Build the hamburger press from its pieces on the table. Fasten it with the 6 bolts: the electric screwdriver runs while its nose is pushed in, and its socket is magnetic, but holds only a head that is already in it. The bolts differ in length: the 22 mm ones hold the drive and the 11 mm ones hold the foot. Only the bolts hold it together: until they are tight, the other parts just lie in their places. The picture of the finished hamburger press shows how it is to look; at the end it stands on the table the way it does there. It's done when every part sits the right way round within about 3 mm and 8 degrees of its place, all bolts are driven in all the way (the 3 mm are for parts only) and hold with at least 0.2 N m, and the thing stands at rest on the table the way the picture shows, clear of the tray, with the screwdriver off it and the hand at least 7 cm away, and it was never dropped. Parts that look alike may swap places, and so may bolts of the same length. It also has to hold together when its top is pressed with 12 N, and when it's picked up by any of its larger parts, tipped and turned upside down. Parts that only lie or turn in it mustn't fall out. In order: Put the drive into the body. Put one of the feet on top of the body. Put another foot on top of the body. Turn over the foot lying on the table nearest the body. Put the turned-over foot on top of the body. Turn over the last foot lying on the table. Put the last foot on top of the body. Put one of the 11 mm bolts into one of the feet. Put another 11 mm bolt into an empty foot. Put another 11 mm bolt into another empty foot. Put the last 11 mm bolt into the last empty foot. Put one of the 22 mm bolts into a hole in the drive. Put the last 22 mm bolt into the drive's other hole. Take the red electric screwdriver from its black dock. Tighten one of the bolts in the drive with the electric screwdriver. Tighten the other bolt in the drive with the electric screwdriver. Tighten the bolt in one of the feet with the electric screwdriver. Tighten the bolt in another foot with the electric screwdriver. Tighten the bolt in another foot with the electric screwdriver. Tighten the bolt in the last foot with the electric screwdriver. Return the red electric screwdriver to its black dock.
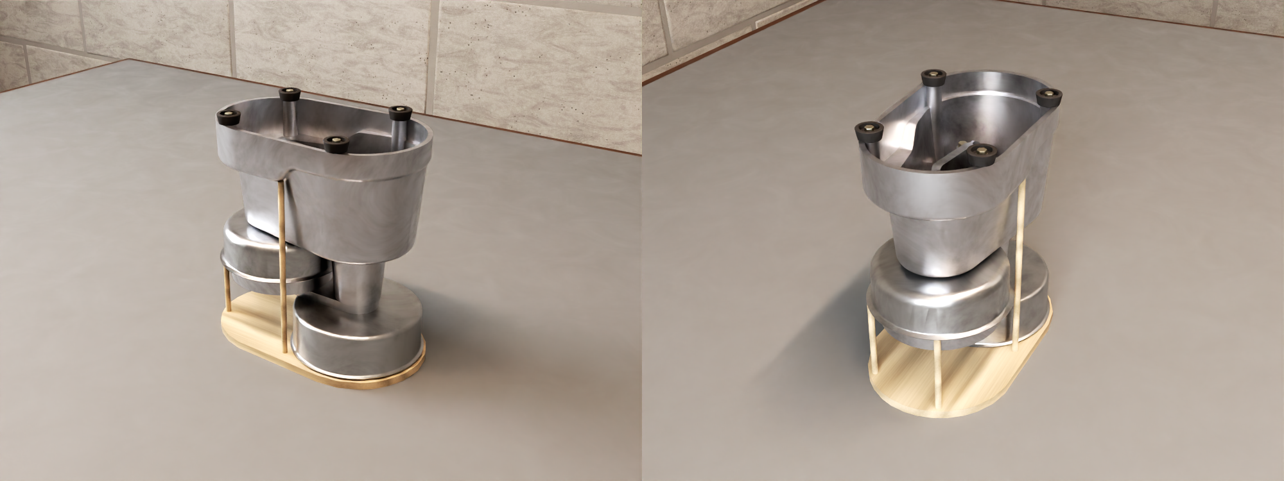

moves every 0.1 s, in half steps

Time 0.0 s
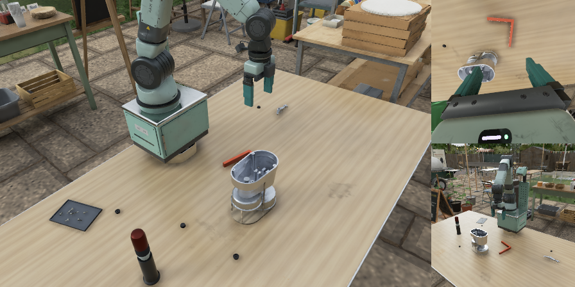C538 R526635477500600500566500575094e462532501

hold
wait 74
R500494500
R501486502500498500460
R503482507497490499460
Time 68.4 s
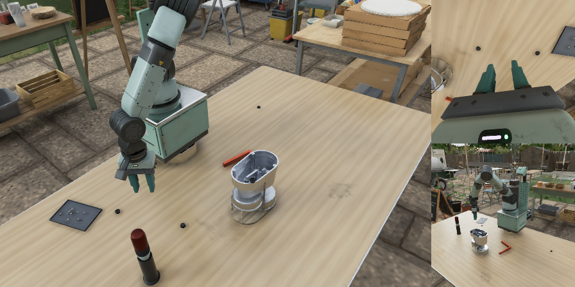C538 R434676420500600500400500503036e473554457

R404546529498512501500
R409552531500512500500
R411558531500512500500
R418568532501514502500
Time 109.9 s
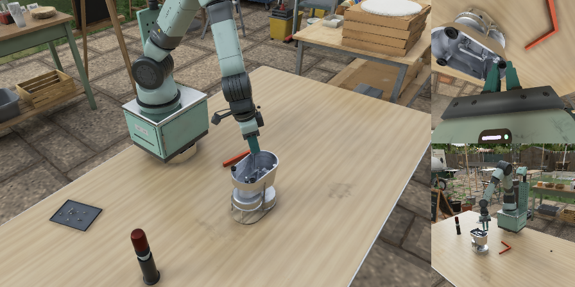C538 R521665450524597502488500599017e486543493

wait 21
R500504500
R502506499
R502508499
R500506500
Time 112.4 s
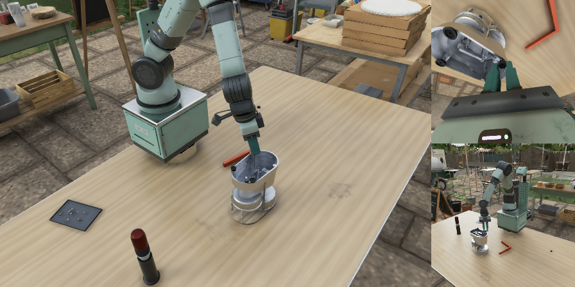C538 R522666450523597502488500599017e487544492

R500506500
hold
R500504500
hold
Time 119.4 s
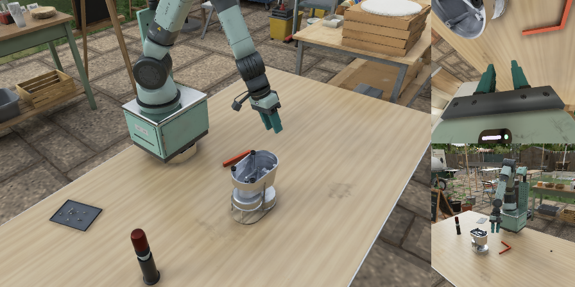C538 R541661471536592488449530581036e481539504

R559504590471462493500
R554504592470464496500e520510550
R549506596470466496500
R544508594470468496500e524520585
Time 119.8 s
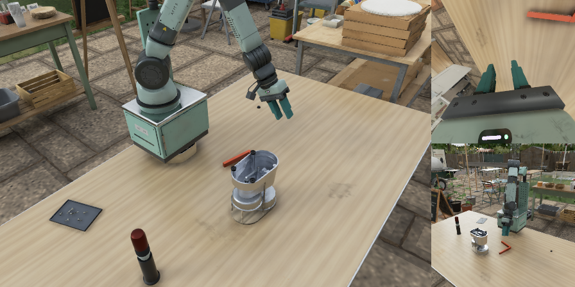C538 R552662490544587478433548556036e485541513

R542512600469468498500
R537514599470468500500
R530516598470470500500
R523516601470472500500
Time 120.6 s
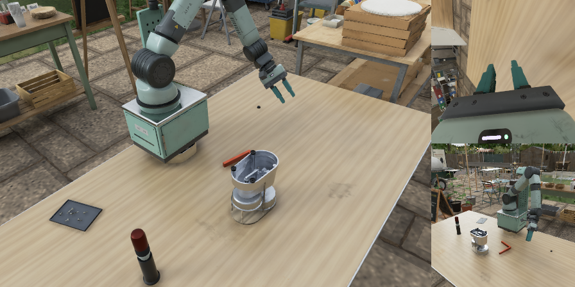C538 R562669532556574462419559498036e488555552

R492528602465474505500
R485528600463474505500
R479530597463476505500
R474534595464476507500
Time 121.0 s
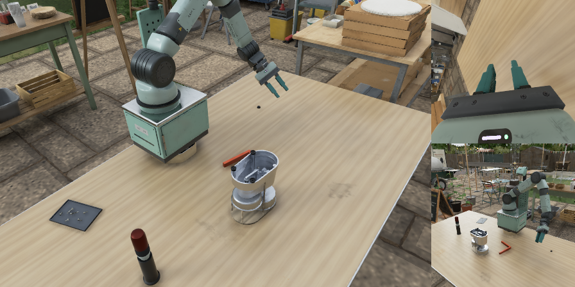C538 R560675554560565455420551467036e487565566

R470538590462476508500
R466542591458476510500
R463546584458478510500
R457550582455478511500
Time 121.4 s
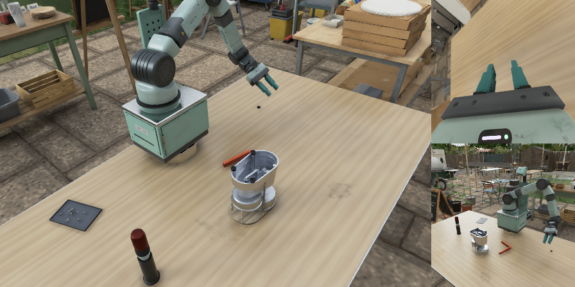C538 R552684573565555447425532442036e484580579

R457554571457480512500
R454564568458480514500
R463566551467484510500
R471566539476490506500
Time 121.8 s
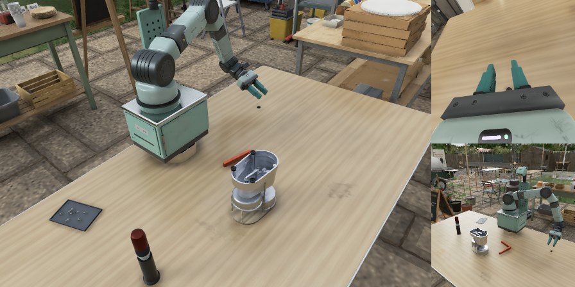C538 R544695585567546442432508427036e480598589

R486554522486496504500
R492540512
R498522505
R499510503500498500500
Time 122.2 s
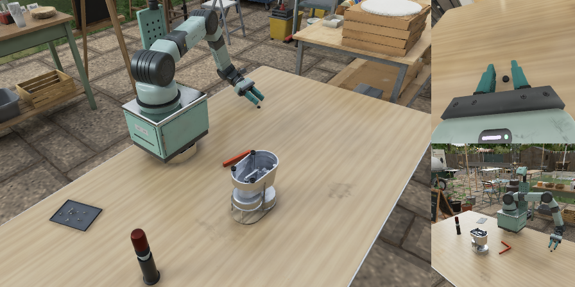C538 R541705589568542440434500425036e479609592

hold
hold
hold
hold
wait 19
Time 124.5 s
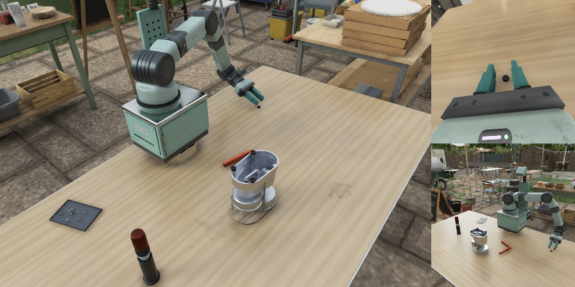C538 R541705590568542440434500425036e479609592

R500506500500500500490
R500516500
R502522499
R502522499
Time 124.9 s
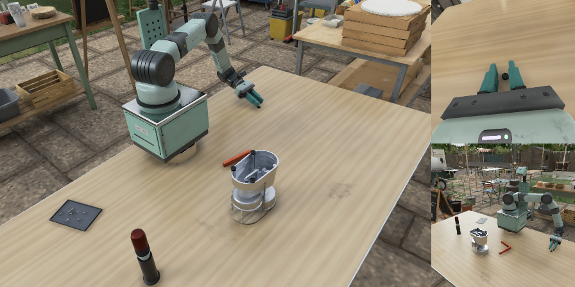C538 R542709589568542440434500425026e480612592

R500516500
R500512500
R500510500
R500508500
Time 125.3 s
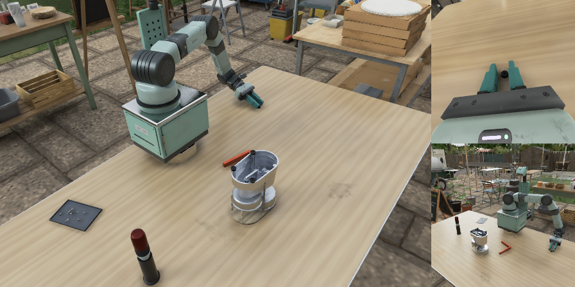C538 R542711590568542440434500425026e480614592

R500506500
R500504500
R500502500
R500502500500500500475
hold
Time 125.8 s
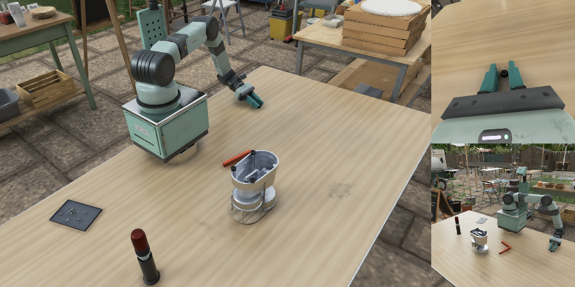C538 R542712590568542440434500425025e480615592

hold
hold
hold
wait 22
R499500498
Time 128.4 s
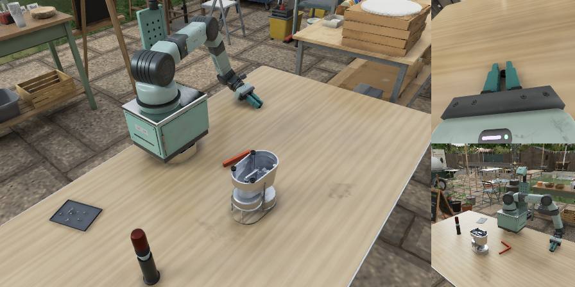C538 R542712590568542441434500424016e480615592

R499494498502500504500
R499490498506500508500
R502492499514500516500
R502498499522500525500
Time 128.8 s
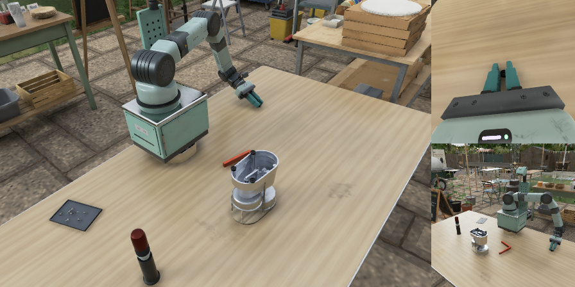C538 R542710589566549443435499424016e482610591

R503500497531500535500
R503500497536500541500
R503500497536500543500
R502502499536500543500
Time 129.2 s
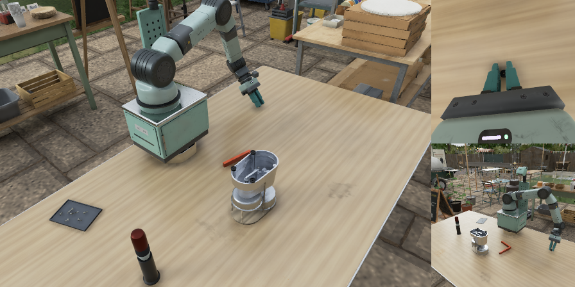C538 R542711589546579460435500424016e493594579

R502502499536500543500
R502502499537502545500
R500504500536500543500
R500506500536500543500
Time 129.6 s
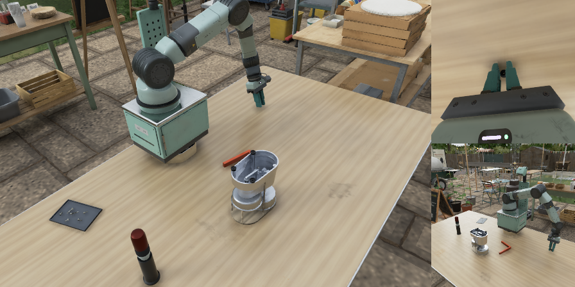C538 R542711589518597484435500424016e508587560

R500506500536500543500
R500506500536500543500
R500506500535500539500
R500508500527500532500
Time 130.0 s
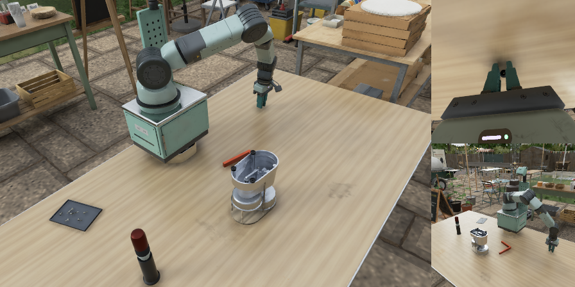C538 R542712589490599509435500424016e523594535

R498508501518500521500
R498508501512500512500
R500506500
R500506500
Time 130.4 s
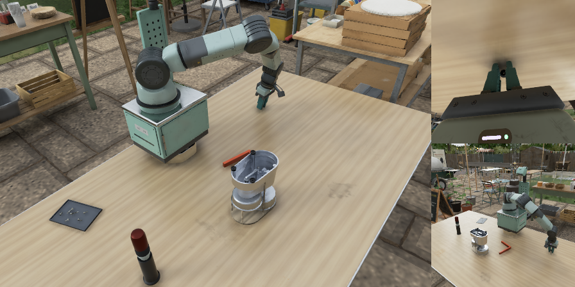C538 R542713589482597516435501424016e527601526

R500504500
R500504500498500501515
R500502500498500501507
R500500500500500500500
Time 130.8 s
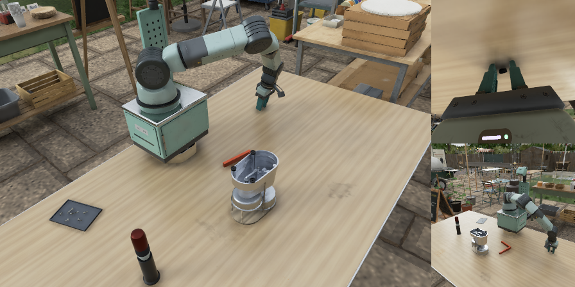C538 R542714589482597515435500424024e527601526

hold
hold
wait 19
R498498501
R497496503
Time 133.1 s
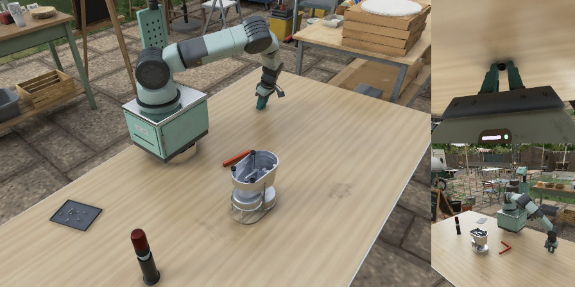C538 R542714590482597515435500424023e527601526

R498496505
R498498505
hold
hold
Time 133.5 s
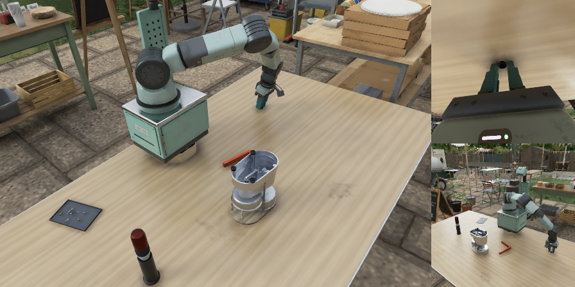C538 R542713590482597515435500424023e526601527

R500500500500500500477
hold
hold
hold
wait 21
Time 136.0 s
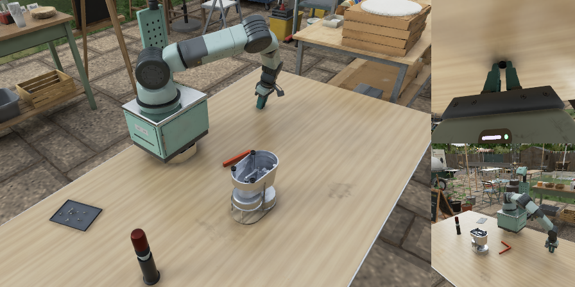C538 R542713590482597515435500424017e526601527

R500496500
R500484500
R501468497
R502448490
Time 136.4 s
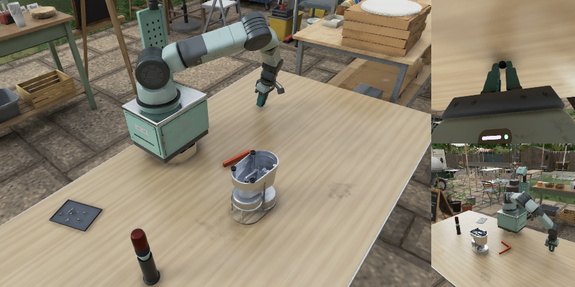C538 R542709590482597515435500424017e526598526

R507430475500502500500
R512420458500506500500
R519420439500510500500
R522426427498510501500
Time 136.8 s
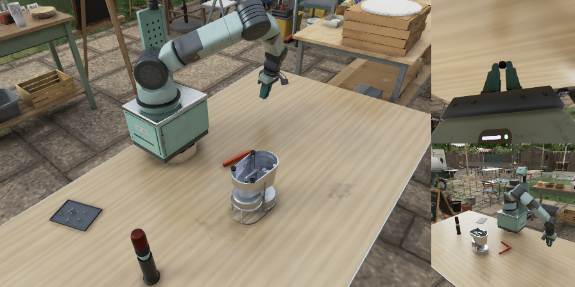C538 R545692580484597516431501428017e523586517

R525436417498510501500
R521444414500512500500
R520448406500512500500
R516454403500510500500
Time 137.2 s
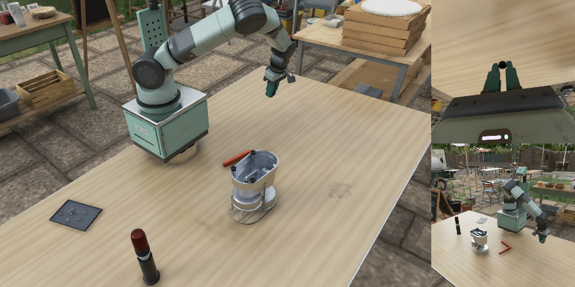C538 R549681561485597517425501433017e518575502

R517456401500510500500
R514462402498510501500
R512464399499510503500
R510468397501508502500
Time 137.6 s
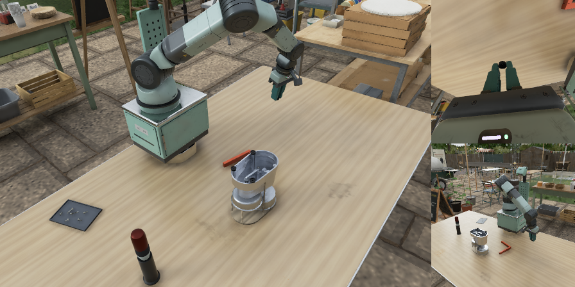C538 R552673540486597518421500439017e511569488

R507470396500508500500
R504472395500510500500
R501474397500510500500
R499476393500510500500
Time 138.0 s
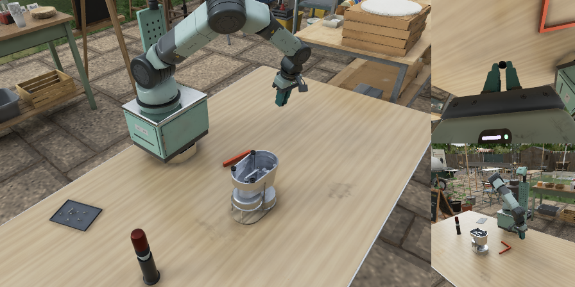C538 R553667518488597520417501444017e502564475

R495478395498508501500
R493480396498508501500
R492482392500510500500
R489484391500510500500
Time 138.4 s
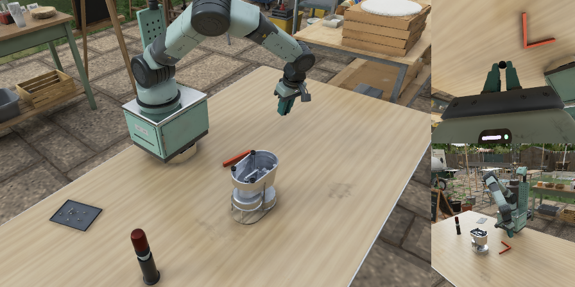C538 R551663496489597520413501450017e493562465

R486484395500510500500
R482486394498510501500
R480488395500510500500
R477492399501510502500
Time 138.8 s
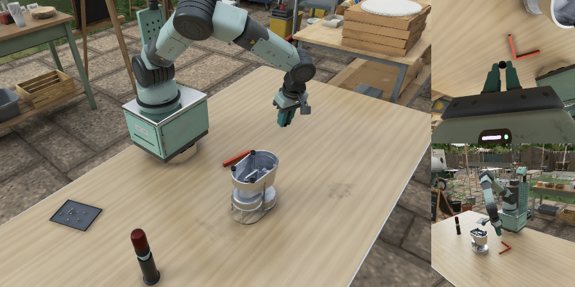C538 R547660474491597521410501456017e484561456

R473494394500510500500
R470496397500510500500
R471500399500512500500
R467506401501514502500
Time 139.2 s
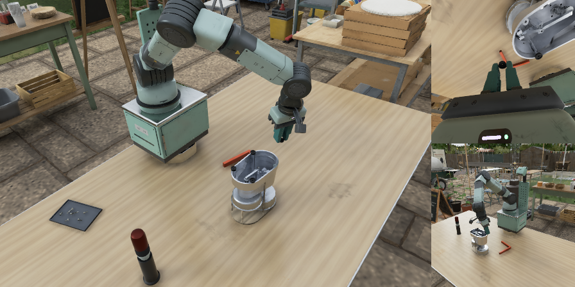C538 R542659455492597522407501463017e475562449

R467512410500514500500
R470520422500512500500
R477524442500510500500
R486524469
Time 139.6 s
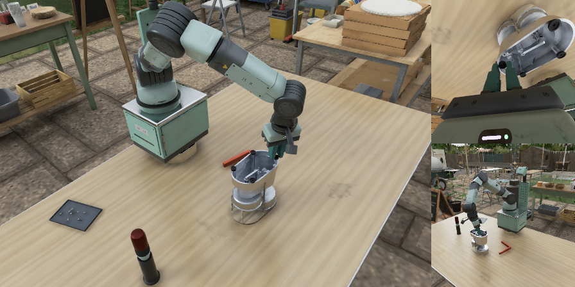C538 R535664438494597523404501472017e470566443

R493520484
R498510495498500501500
R499504498
hold
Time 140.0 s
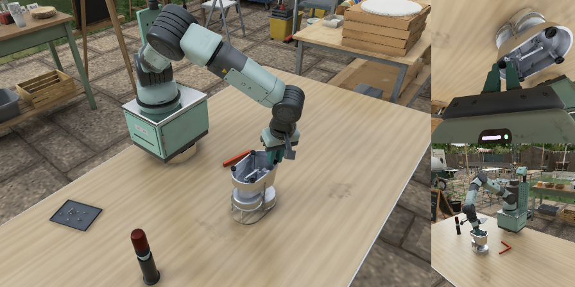C538 R535666436494597522404500472017e470567442

hold
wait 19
R500504500
R500506500
R500508500
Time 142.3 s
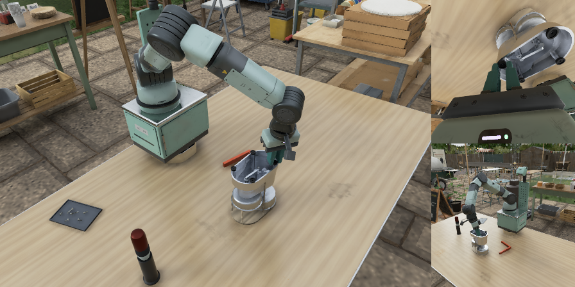C538 R535666436494597523404500472017e470568442

R500506500
R500506500
R500504500
R500504500
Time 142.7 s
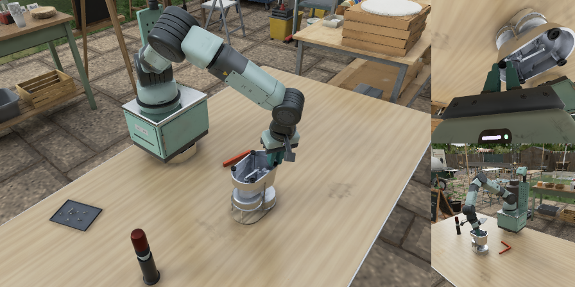C538 R535667436494597523404500472017e471568442

hold
R500502500
R500502500500500500515
R500502500500500500506
hold
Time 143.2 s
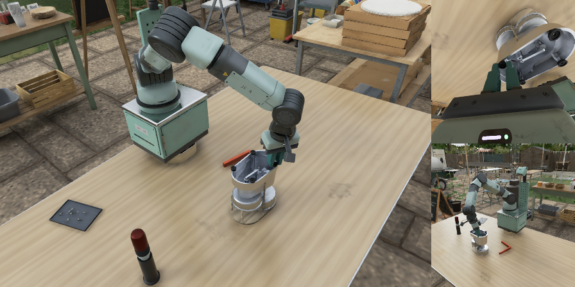C538 R535668436494597523404500472021e471569441

hold
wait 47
R498498501
R497490499
R496478495500502500513
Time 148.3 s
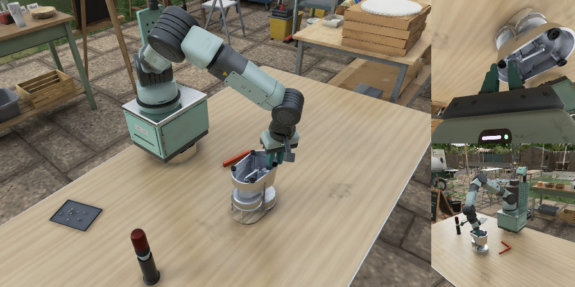C538 R534667436494597523404500472023e470568442

R478470486498510501500
R458466475495520504500
R433472462494534507500
R415480456492544508500
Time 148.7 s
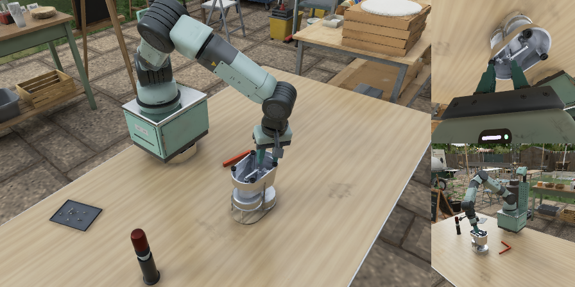C538 R529661433494598521402498482036e464562444

R401488454492546508500
R400492457494542507500
R400498461494538507500
R399500464494536507500
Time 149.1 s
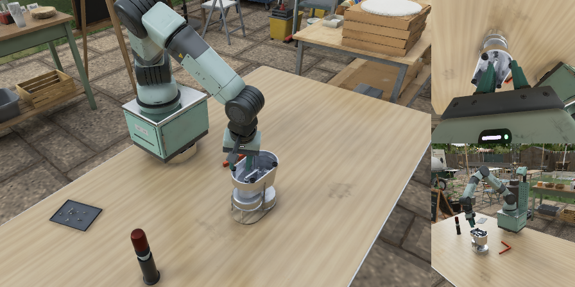C538 R505659422495598518402492518036e452554448

R399504468493534505500e445478513
R397506469495534504500
R398508473495532504500
R397508475495530504500
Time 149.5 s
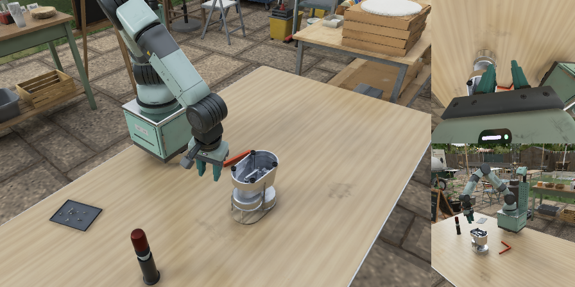C538 R484660416496599515410490542036e441550451

R396510478495530504500
R395512481495530504500
R395514485495528504500
R395516489495528504500
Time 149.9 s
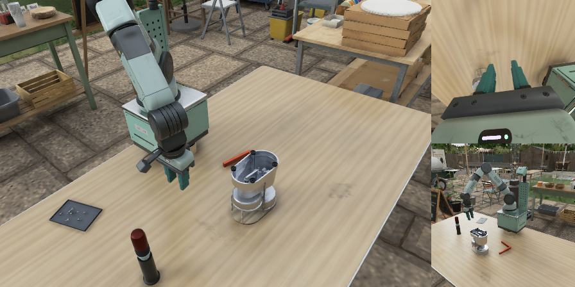C538 R462663412497599512421490561036e432548454

R394518492496528502500
R392518493496530502500
R394520497496528502500
R392522502495530504500
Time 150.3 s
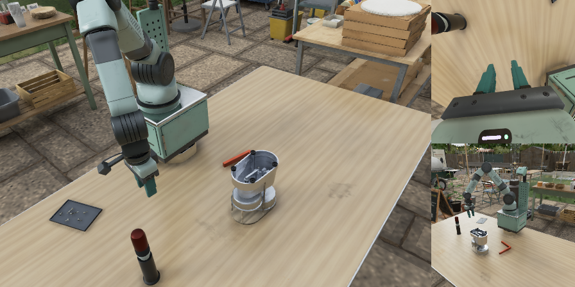C538 R442666411498599511434491574036e423547456

R393526506495530504500
R394528507495530502500
R399528509496530502500
R398530512496532502500
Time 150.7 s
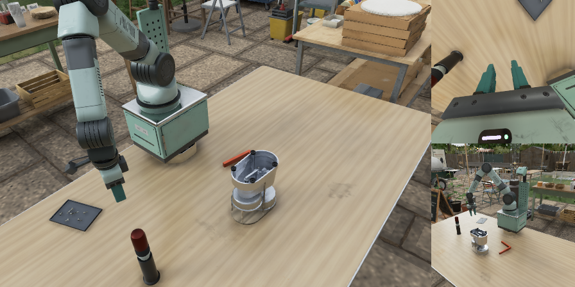C538 R420672412498600508451492587036e414549457

R397534515496534502500
R399536518495534502500
R404540520495534502500
R407544521496536500500
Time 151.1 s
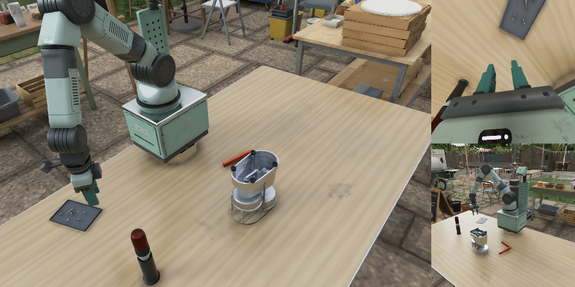C538 R396680416499600505477495597036e404553457

R412552523496540500500
R413558525496542500500
R422566526494540501500
R430572524496536500500
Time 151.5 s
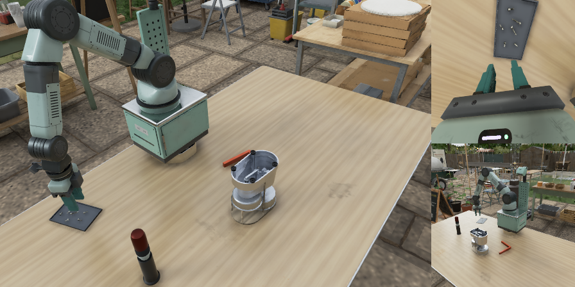C538 R378692421500600501506499600036e392562456

R447572519498526501500
R466564513498516501500
R484550507
R493534503
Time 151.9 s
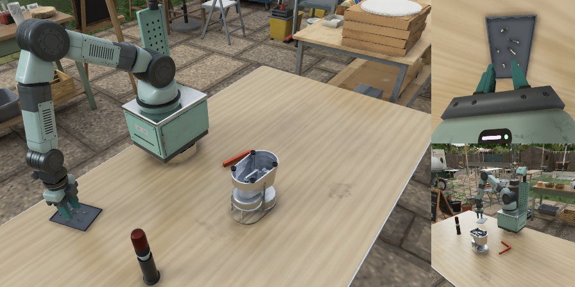C538 R370705424500600500520500598036e384572453

R497516499
hold
R500500500500502500500
hold
